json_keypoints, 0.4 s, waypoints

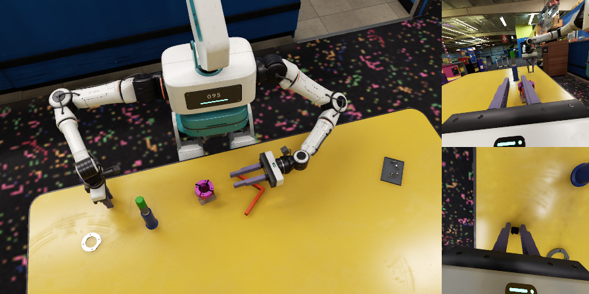R 327 -467 12, 0 0 -100, 100 8 0, 28. L 388 29 131, 14 -99 0, -99 -14 0, 34. Base. Camera 1045 -69 1379, -54 5 -84, 16 99 -5
{"right": {"points": [326.9, -467.5, 132.1, 303.5, -469.4, 12.0, 351.3, -465.5, 12.2]}, "left": {"points": [371.5, 147.9, 130.8, 361.5, 25.4, 130.7, 414.7, 32.8, 130.7]}, "base": [0.0, 0.0, 0.000]}

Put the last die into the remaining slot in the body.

{"right": {"points": [326.8, -467.5, 131.9, 308.9, -469.0, 11.8, 345.8, -466.0, 12.0]}, "left": {"points": [371.4, 147.9, 130.8, 361.5, 25.3, 130.7, 414.7, 32.8, 130.7]}, "base": [0.0, 0.2, 0.000]}
